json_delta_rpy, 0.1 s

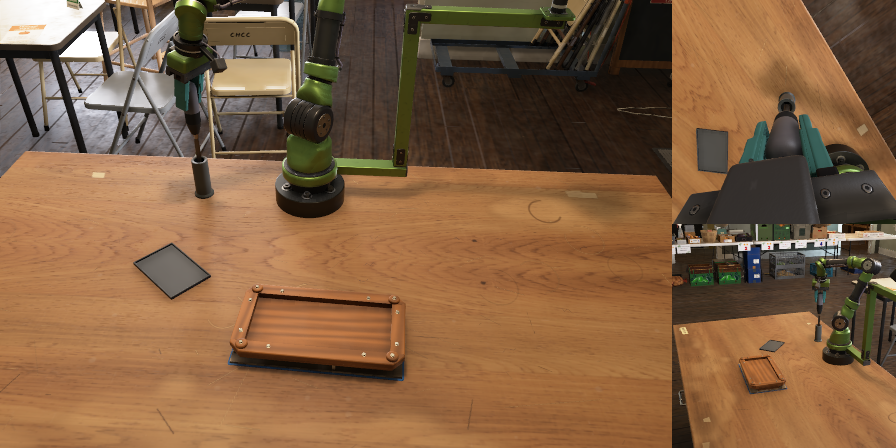R -3 -270 254, -9 -20 -98, -91 42 0, 35. Camera 1166 121 830, -79 -4 -61, -6 100 1

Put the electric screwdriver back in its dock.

{"arm": {"position": {"x": -0.2, "y": -0.1, "z": -11.0}, "grip": 0.26}}
